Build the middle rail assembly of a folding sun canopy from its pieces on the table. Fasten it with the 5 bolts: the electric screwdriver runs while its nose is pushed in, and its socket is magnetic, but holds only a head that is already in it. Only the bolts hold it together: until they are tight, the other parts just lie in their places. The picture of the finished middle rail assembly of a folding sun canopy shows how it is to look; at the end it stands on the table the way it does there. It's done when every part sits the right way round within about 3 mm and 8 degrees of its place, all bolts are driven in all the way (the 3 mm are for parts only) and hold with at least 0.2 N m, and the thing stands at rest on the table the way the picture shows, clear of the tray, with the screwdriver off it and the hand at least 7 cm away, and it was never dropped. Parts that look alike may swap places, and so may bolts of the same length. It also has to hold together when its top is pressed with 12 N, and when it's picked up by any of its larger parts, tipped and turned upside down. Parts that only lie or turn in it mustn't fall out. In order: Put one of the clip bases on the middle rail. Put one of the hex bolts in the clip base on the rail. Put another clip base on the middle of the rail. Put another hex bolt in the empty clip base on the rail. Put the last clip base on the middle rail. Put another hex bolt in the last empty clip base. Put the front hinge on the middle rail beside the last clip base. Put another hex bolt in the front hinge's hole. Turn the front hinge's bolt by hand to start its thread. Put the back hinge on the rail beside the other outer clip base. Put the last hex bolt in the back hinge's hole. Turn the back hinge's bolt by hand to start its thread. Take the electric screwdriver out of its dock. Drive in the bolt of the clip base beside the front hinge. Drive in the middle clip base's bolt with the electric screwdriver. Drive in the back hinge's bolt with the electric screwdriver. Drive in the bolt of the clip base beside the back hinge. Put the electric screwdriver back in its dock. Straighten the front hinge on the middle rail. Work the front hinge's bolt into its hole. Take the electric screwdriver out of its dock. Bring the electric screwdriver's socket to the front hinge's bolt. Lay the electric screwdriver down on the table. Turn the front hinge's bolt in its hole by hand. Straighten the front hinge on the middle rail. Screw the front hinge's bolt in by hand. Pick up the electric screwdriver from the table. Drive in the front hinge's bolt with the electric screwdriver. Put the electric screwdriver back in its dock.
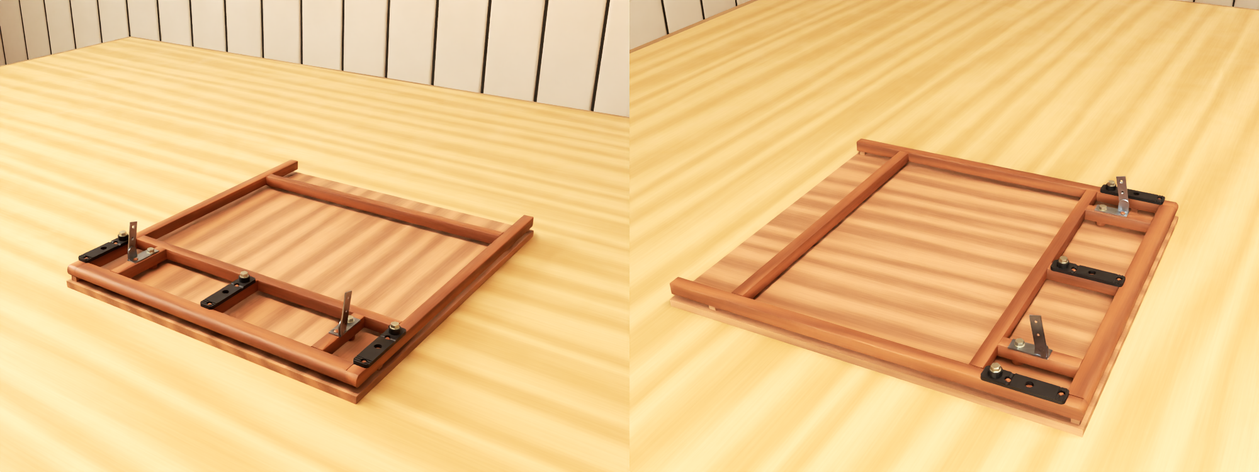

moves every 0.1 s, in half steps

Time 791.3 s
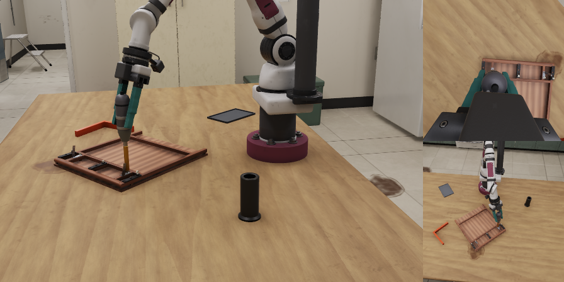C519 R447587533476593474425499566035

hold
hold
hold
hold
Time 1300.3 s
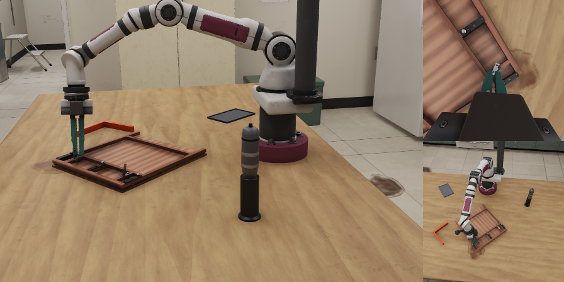C519 R410617566498598478401495486005

R504506501501584480500
R504506501499588479500
R504506499499590479509
R502506498499588479500
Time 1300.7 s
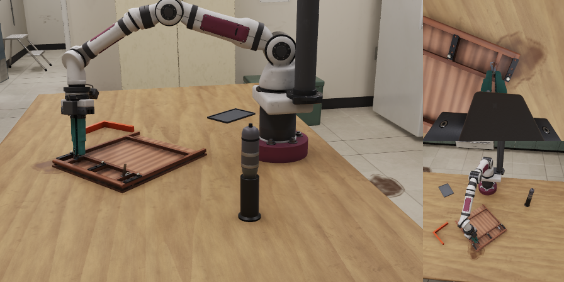C519 R411617566498598479412509546006

R502506498501588480500
R502506498499588479500
R502506498499586479500
R500506498500580482500
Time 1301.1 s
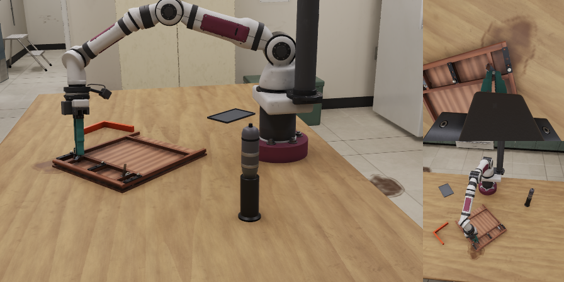C519 R411617565499598479456519588006

R500506498501550488500
R500506500499520496500
hold
hold
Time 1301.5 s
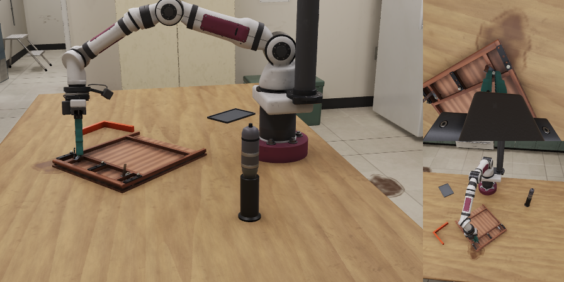C519 R411617565499598478471521593006

R500506500502500500500
R500506500502500500490
hold
hold
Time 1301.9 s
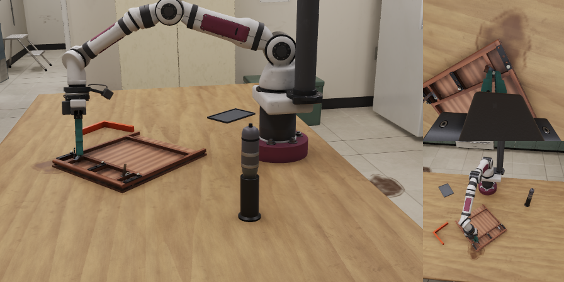C519 R411617565499598479471520593005

hold
R500508500
R500510500
R500512498
R500516498
R501520496
R499522496
R499524496
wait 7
R499524496501470506500
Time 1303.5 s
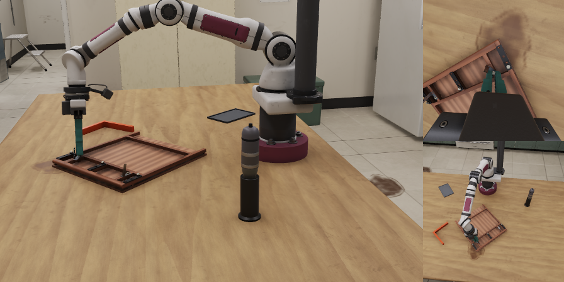C519 R411617565499598479471520593005

R498526498500426516500
R498526498501398523500
R500526498502392525500
R500526498502390525500
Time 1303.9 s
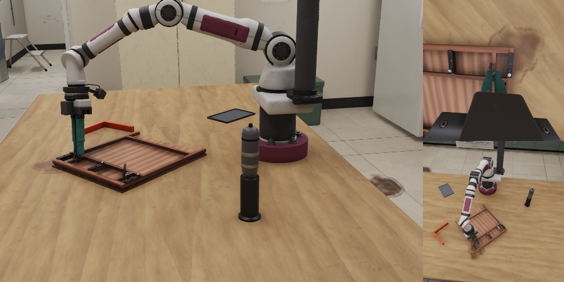C519 R410617566499598478420512559005

R500526498502388525500
R500526498502388525500
R498526498502390525500
R500526498502420519500
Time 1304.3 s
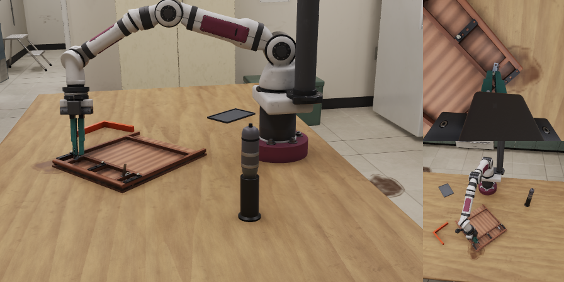C519 R410617566499598478401495484005

R500526498502462511500
hold
hold
hold
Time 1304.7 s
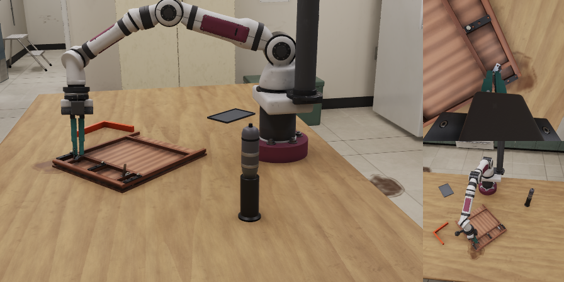C519 R410617566498598478405491469005

hold
hold
hold
hold
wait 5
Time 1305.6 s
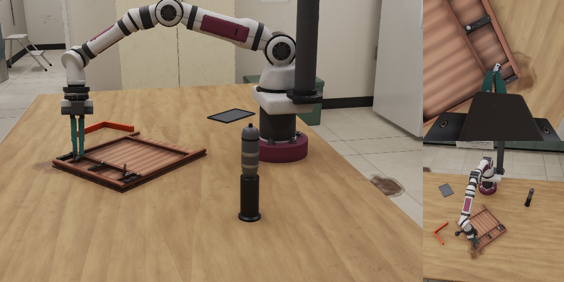C519 R410617566498597478406491469005

hold
hold
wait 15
R500522498
R502520498
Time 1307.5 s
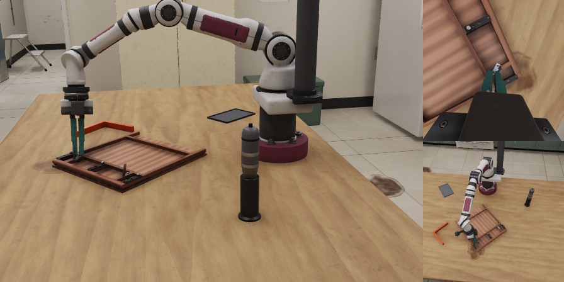C519 R410617566498598478406491469005

R502518498
R502514498
R502512500
R502508500
R502506500
R502504500
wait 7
R502502502502500498514
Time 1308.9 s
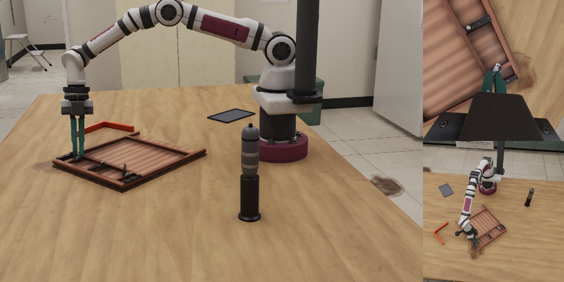C519 R410617566498598478406491469005

R502502502502500498508
R502504500500500500500
hold
hold
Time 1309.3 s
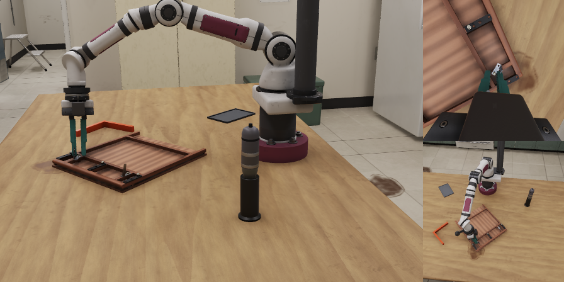C519 R410617566498598478405491469013

R500498500
hold
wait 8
R500498500
R500494502500506498500
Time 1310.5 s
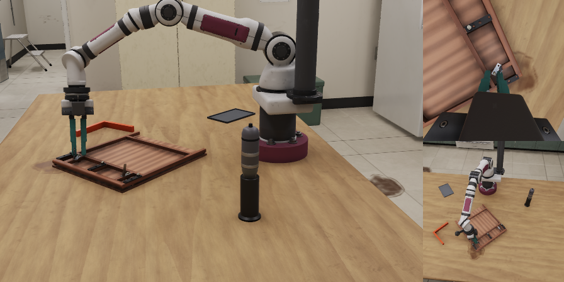C519 R410617566498598478405491469013

R500492502501518496500
R502492502500536492504
R503496503499556487500
R502496502500572484500
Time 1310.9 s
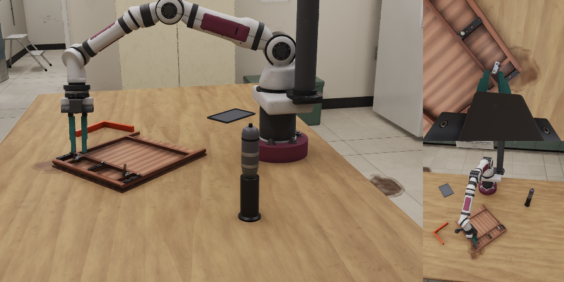C519 R410616566498598479400496493017

R502496500500576482497
R502496500500568484500
R500498500501554488500
R500500500500536492500
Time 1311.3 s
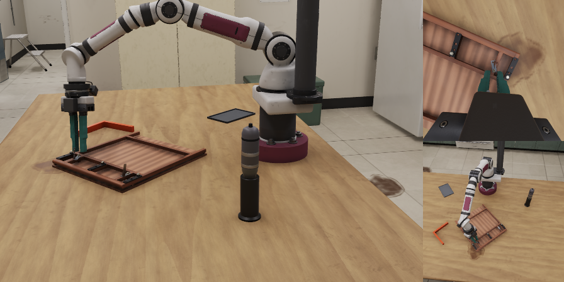C519 R411615567498598480409507540014

R500500500
R500500500500504500500
hold
R500500500
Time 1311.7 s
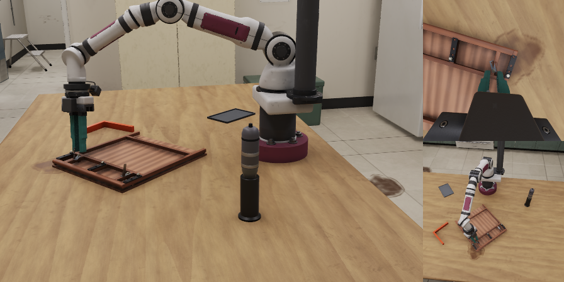C519 R411615567498598480412508547014

hold
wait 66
R500496500
R502492502
R503484505
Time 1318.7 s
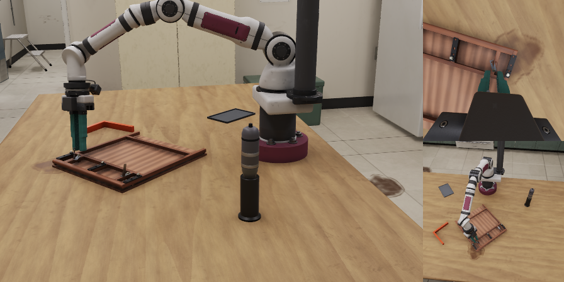C519 R411614567498598480412508547014

R505476503500498500500
R515468495500494500500
R530460484498488500540
R548456468498480500540
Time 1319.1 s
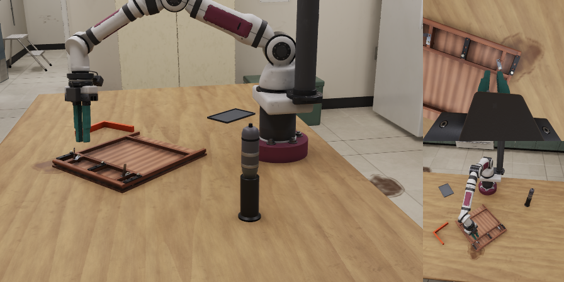C519 R415606565499598479409508541015

R562456453498474500540
R575458443498470502540
R584460439496466501536
R586462436496464499500
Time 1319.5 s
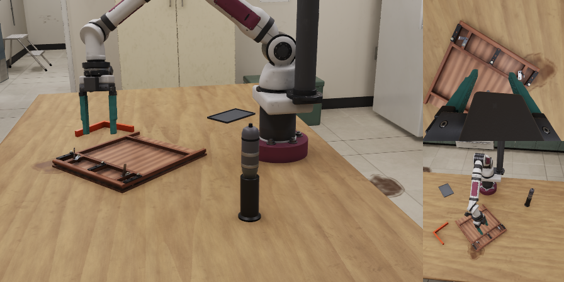C519 R431598553501597477402506521072

R585464433497466497500
R585462433497466497500
R585462435496464499500
R585464433496464499500
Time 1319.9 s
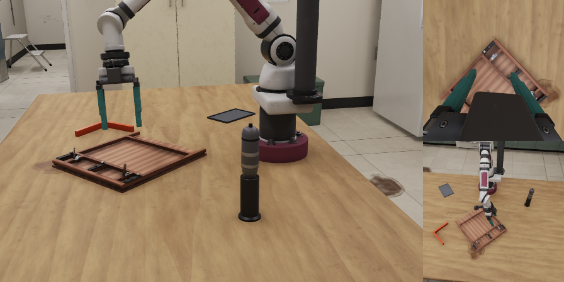C519 R448590540506597477400505496073

R583468431494464499500
R583470431495464497500
R585470433495464497500
R587470434494464499500
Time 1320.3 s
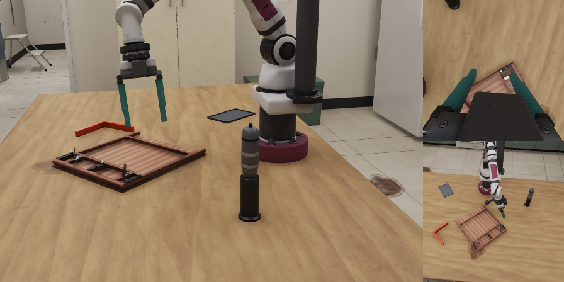C519 R465584526512596476404505471073

R589472434494464499500
R587474434494464499500
R585476433494466499500
R587478434494466499500
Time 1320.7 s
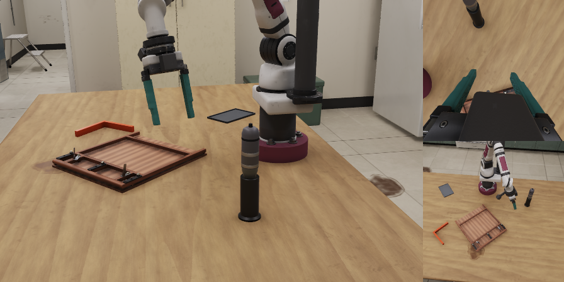C519 R482579512517596477414503449073

R589478434495464497500
R589480432495462497500
R590482430495464497500
R590484430494464499500
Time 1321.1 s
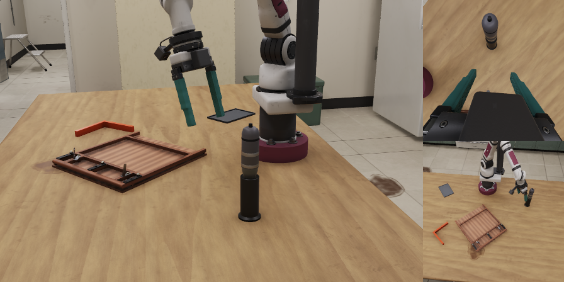C519 R500575499523595480430502428073

R585486433494466499500
R575496443495470497500
R562510455495476497500
R542522469495484497500
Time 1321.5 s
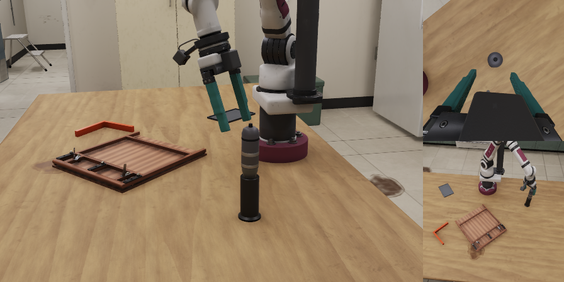C519 R514575488527595482446500416073

R527532480497492497500
R515530489
R508522494
R503510497
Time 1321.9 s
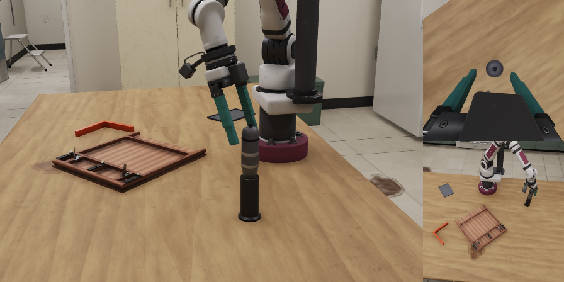C519 R517580486528594482447500415073

hold
hold
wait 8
R500502500500500500484
R502508498
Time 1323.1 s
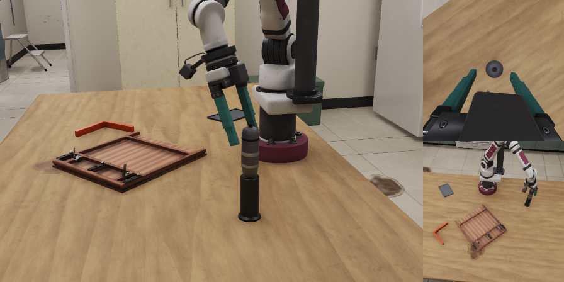C519 R517581486528594482447500415070

R505516497
R510524494
R512532492500500502500
R512536492
